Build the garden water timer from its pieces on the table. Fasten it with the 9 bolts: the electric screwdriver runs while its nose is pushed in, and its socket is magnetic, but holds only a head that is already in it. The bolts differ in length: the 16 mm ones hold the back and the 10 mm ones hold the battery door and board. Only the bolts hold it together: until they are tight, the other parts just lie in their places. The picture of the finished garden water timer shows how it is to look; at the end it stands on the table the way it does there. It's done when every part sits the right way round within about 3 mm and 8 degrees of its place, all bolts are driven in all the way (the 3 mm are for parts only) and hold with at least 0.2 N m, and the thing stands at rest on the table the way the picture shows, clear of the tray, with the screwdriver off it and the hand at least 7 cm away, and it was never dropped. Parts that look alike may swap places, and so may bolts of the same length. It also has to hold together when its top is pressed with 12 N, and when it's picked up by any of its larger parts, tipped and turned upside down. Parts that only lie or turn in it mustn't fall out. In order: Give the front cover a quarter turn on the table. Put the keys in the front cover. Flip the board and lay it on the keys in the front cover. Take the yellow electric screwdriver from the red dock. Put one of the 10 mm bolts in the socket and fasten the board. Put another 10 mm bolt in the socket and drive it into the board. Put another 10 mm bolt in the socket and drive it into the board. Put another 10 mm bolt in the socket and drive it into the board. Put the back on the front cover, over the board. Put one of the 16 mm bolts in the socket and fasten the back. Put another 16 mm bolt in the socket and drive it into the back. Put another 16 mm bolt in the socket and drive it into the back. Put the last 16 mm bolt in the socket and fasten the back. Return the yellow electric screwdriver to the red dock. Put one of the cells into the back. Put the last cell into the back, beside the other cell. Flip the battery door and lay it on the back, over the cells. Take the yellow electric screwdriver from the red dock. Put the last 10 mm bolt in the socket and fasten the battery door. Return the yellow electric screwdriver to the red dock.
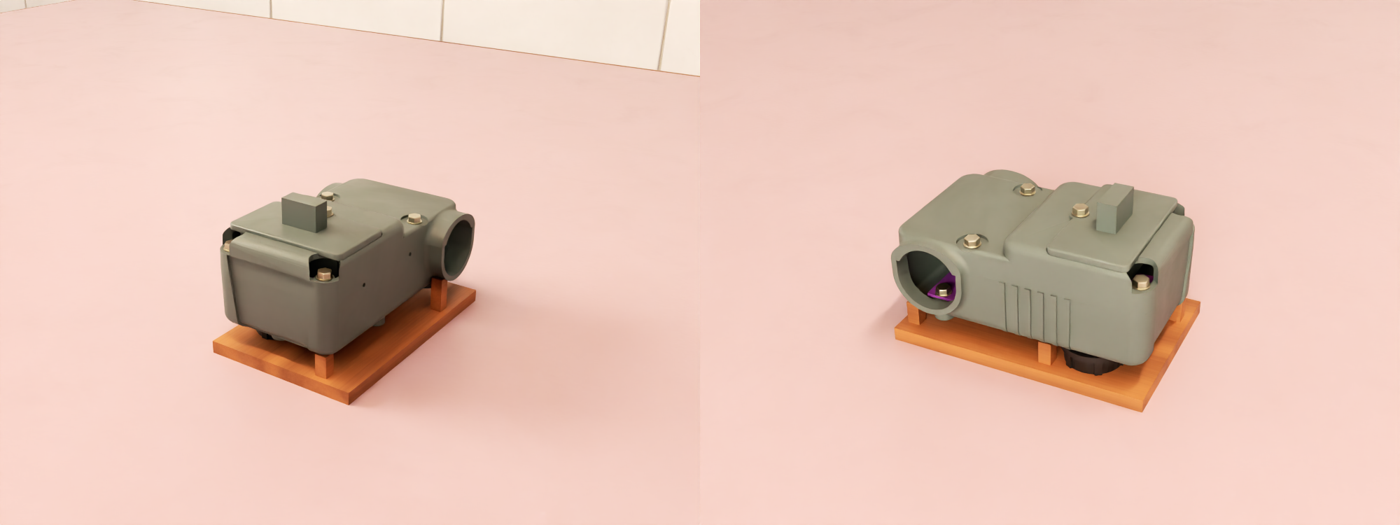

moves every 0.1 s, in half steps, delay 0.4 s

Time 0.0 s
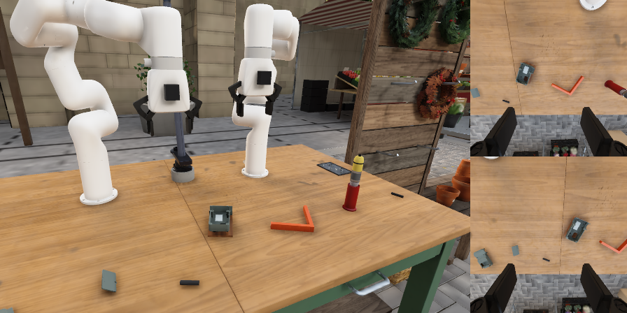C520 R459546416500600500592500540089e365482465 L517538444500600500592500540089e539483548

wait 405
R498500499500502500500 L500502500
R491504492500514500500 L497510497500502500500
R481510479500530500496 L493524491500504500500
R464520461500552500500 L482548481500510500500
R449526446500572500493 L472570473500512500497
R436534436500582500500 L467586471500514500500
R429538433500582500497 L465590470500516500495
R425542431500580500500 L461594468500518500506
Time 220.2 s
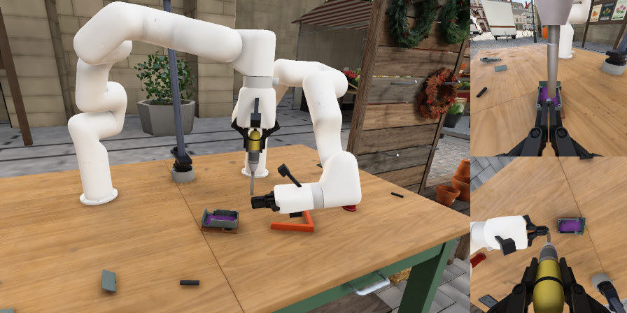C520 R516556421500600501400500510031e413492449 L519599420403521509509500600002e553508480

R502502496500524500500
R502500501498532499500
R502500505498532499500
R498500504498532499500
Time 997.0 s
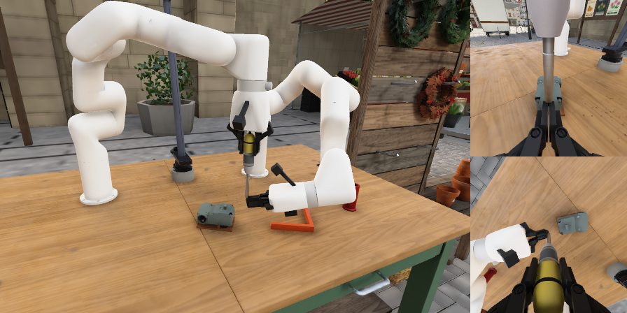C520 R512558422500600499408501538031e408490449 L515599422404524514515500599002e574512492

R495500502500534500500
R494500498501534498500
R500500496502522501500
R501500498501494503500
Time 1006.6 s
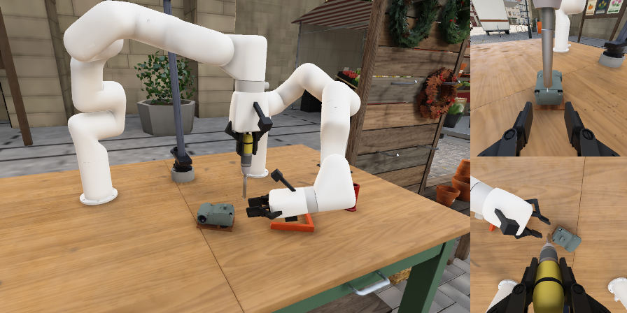C520 R510558422500600500407500464031e407490448 L515605422405526514515500599052e575515490

R455520505502536501500 L457514504
R461524505500534500500 L463510506
R468522504500528500500 L468508508
R477516503500520500500 L477504503
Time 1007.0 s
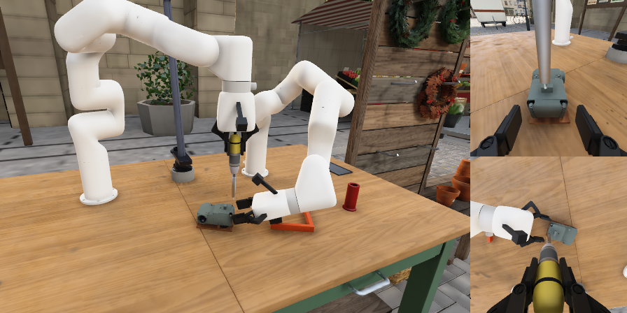C520 R501559423500600500401500489031e400486453 L504610424407533514515500599077e571512488

R488508502500512500500 L484502502
hold
hold
hold
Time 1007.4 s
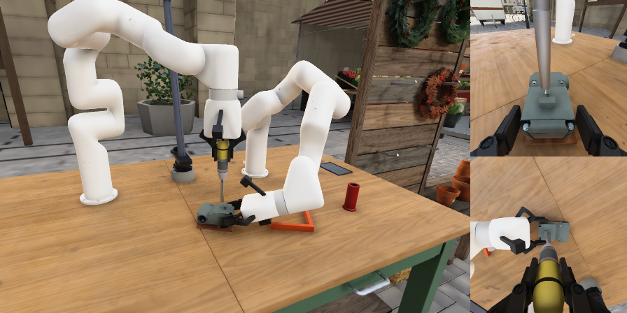C520 R493564424500600501401500512031e394483458 L496612425407534515516500599077e569513486

L502500501500500500460
L500500500500500500460
L500500500500500500460
L500500500500500500460
L500500500500500500460
L500500500500500500490
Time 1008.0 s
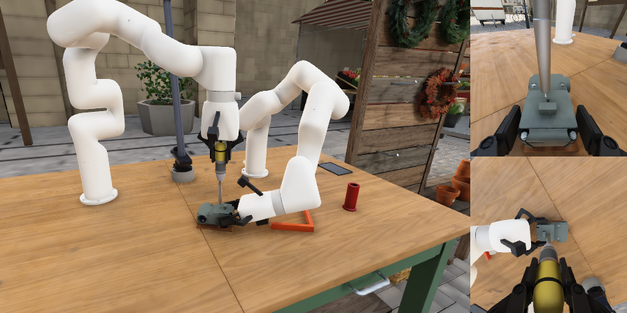C520 R492565424500600501401500516031e393483459 L495612425407534515516500599077e568513486

L500500500500500500490
L500500500500500500490
hold
hold
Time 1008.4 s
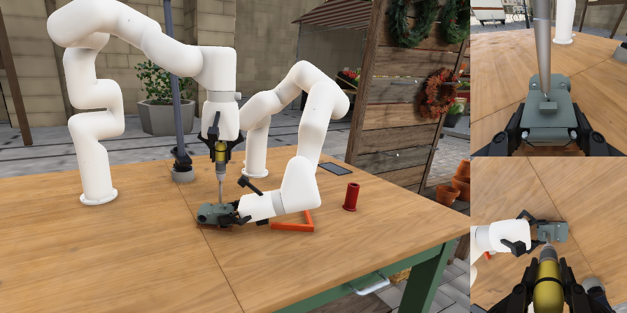C520 R492565424500600501401500516031e393483459 L495612425407534514515500599062e568513486

hold
hold
hold
hold
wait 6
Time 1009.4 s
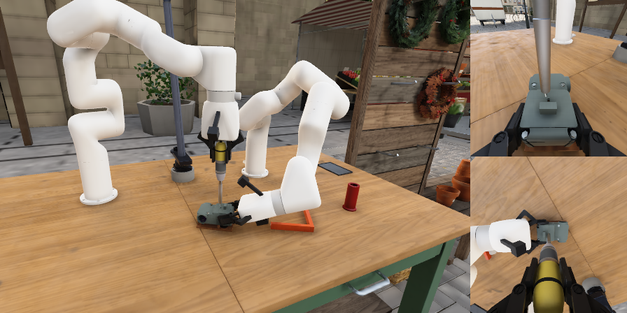C520 R492565424500600501401500516031e393483459 L495612425407534514515500599062e568513486

hold
hold
hold
hold
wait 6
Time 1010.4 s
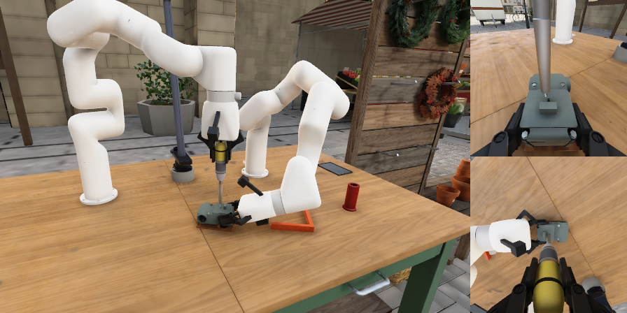C520 R492565424500600501401500516031e393483459 L495612425407534514515500599062e568513486

hold
hold
hold
hold
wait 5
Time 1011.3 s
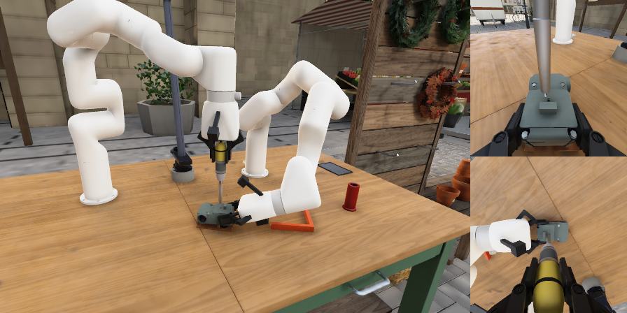C520 R492565424500600501401500516031e393483459 L495612425407534514515500599062e568513486

hold
hold
hold
hold
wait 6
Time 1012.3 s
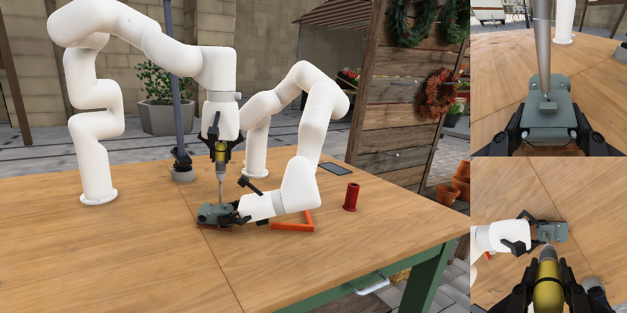C520 R492565424500600500401500516031e393483459 L495612425407534514515500599062e568513486

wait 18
R499500502
R501504503
R501508503
R501510503
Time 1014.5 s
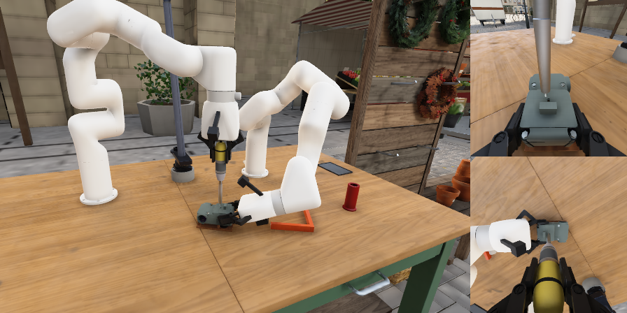C520 R492565424500600500401500516031e393483459 L495612425407534514515500599062e568513486

R499510502
R499510502
R500500500
hold
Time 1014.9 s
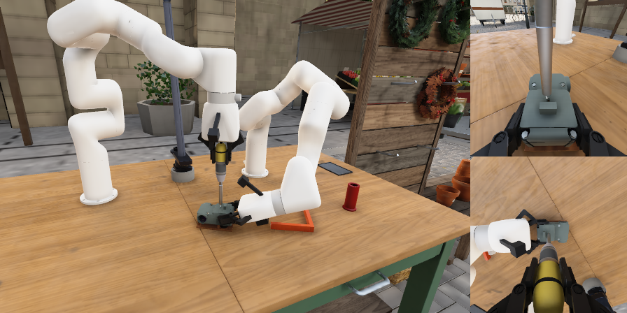C520 R492567425500600500401500516031e393483459 L495612425407534514515500599062e568513486

hold
hold
hold
hold
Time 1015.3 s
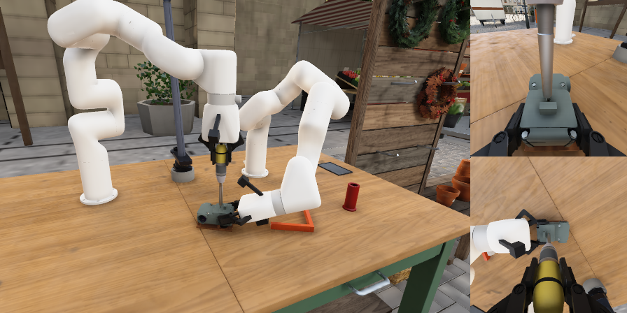C520 R493567425500600500401500515031e393483458 L495612425407534514515500599062e568513486

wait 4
R500496500
R500494500
R500496500
R499502502
R499508502
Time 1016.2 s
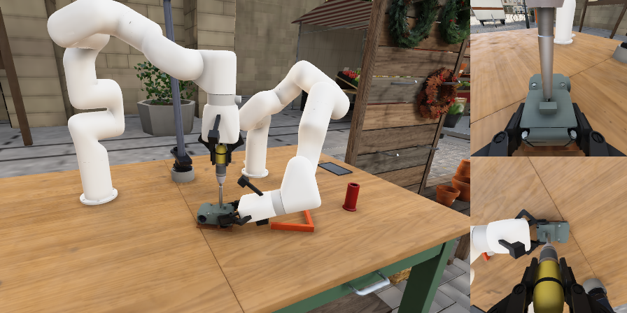C520 R492567425500600501401500516031e393483458 L495612425407534514515500599062e568513486

R500508500
R501506498
R501506498
hold
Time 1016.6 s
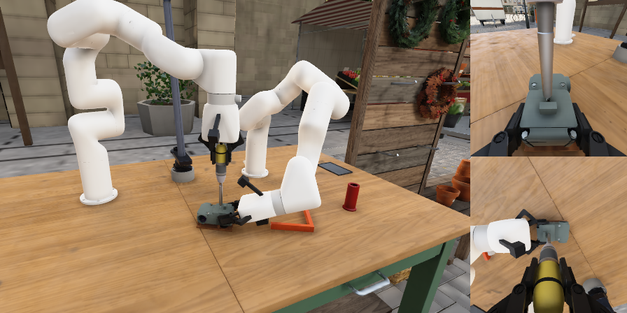C520 R492567425500600500401500516031e393483458 L495612425407534514515500599062e568513486

R500500500
hold
hold
hold
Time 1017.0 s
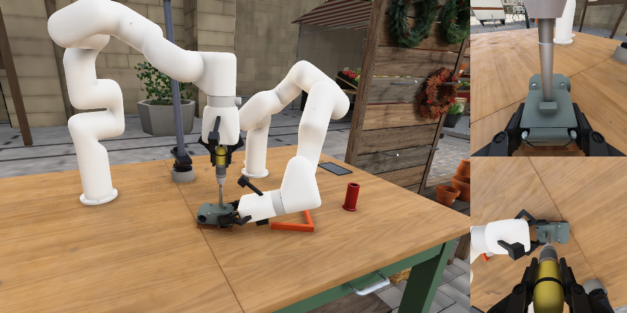C520 R493568425500600501401500515031e394483458 L495612425407534514515500599062e569513486

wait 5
R498500499
R497502501
R497506501
R500510500
R500514500
hold
hold
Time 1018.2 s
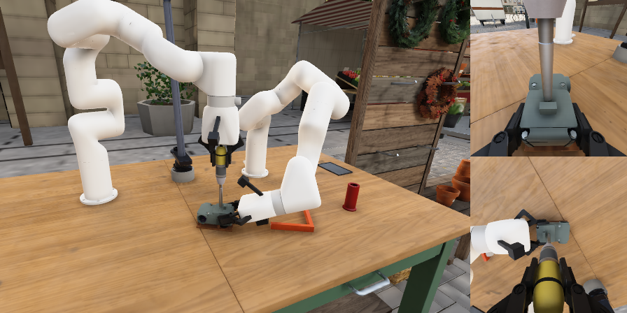C520 R492568425501600501401500516031e393483458 L495612425407534514515500599062e569513486

hold
R498510499
hold
hold
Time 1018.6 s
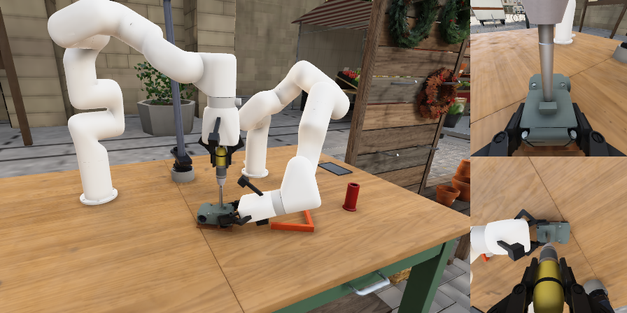C520 R493569425500600501401500516031e394483458 L495612425407534514515500599062e569513486

hold
hold
hold
R498510499
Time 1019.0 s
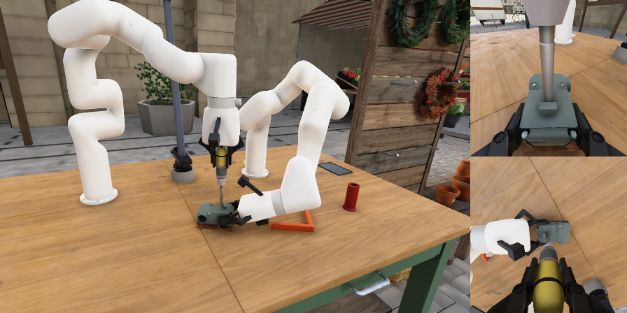C520 R493569425500600501401500515031e394483458 L495612425407534514515500599062e569513486

hold
hold
R499512502
hold
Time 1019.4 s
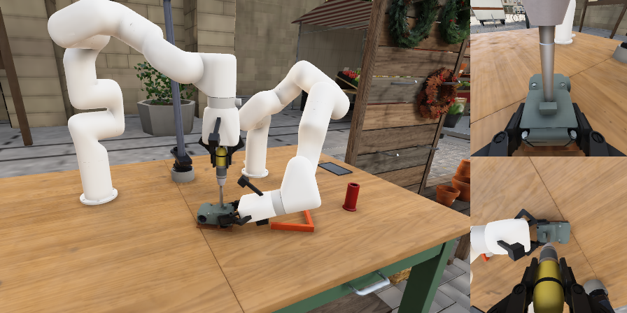C520 R493569425501600501401500515031e394483458 L495612425407534514515500599062e569513486

hold
hold
hold
hold
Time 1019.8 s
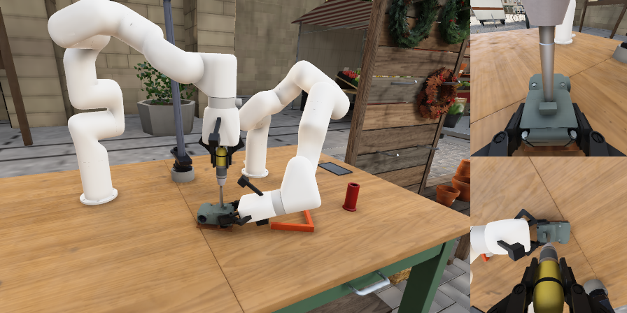C520 R493569425500600501401500516031e394483458 L495612425407534514515500599062e569513486

hold
hold
hold
R497510501
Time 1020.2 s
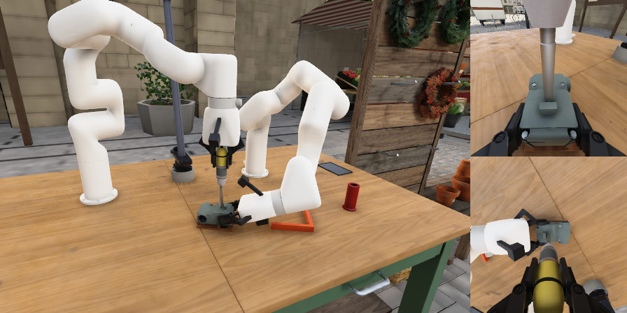C520 R493569425500600501401500516031e394483458 L495612425407534514515500599062e569513486

hold
hold
R498512499
hold
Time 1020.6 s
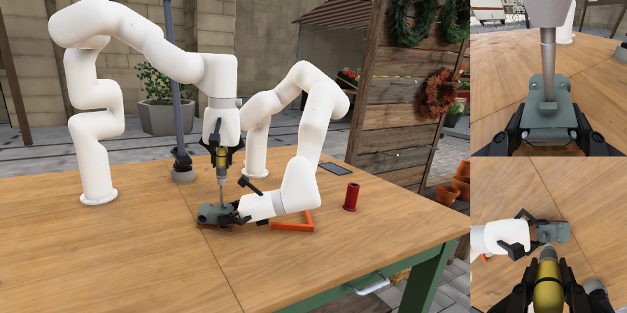C520 R493569425500600501401500516031e394483458 L495612425407534514515500599062e569513486

R497512501
R497512501
hold
hold
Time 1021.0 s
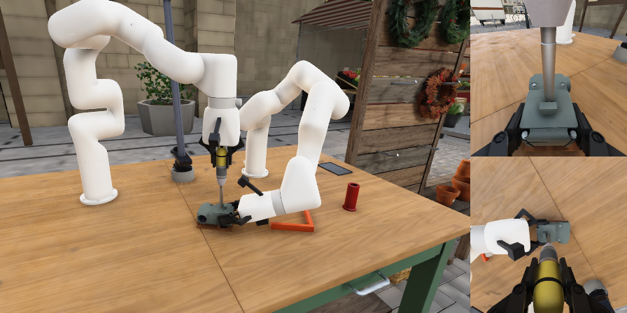C520 R493569425500600501401500515031e394483458 L495612425407534514515500599062e569513486

R500514500
hold
R497514501
hold
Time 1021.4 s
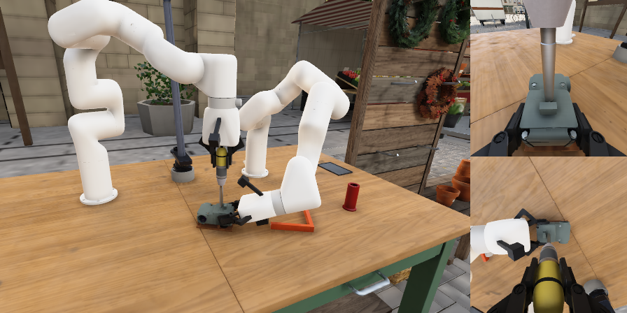C520 R493569425500600501401500516031e394483458 L495612425407534514515500599062e569513486

hold
hold
hold
hold
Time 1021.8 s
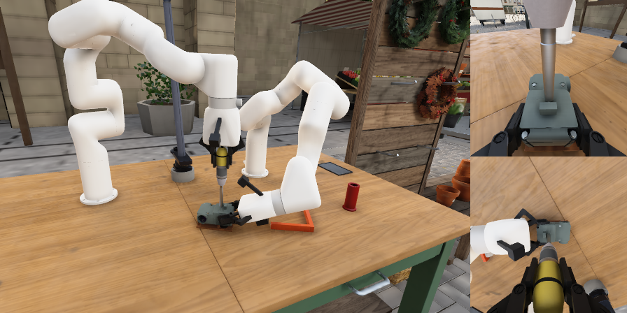C520 R493569425500600501401500516031e394483458 L495612425407534514515500599062e569513486

hold
hold
hold
hold
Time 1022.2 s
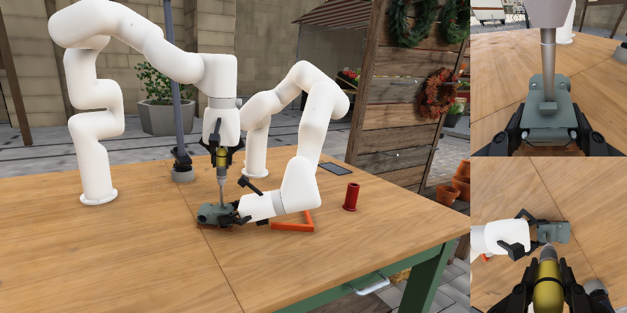C520 R493569425500600501401500516031e394483458 L495612425407534514515500599062e569513486

hold
hold
hold
hold
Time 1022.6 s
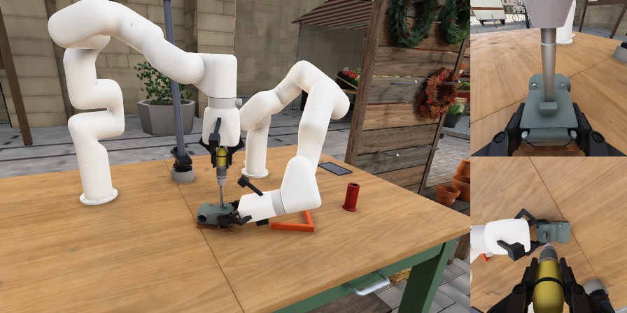C520 R493569425500600500401500516031e394483458 L495612425407534514515500599062e569513486

hold
hold
hold
hold
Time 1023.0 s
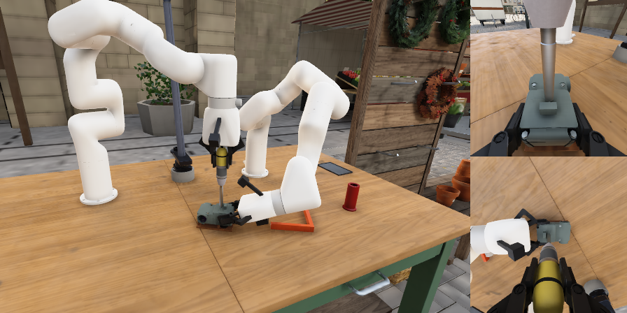C520 R493569425500600501401500516031e394483458 L495612425407534514515500599062e569513486

hold
R497514501
hold
R497512501
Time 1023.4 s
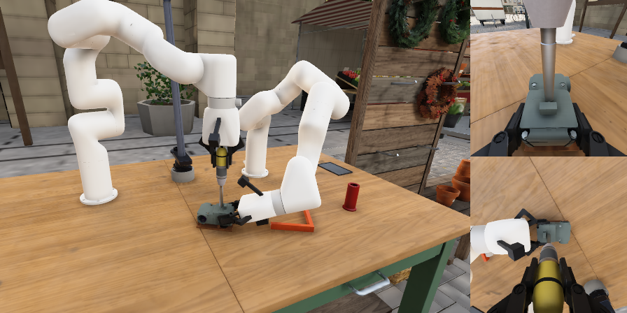C520 R493569425501600501401501516031e394483458 L495612425407534514515500599062e569513486

hold
hold
hold
hold
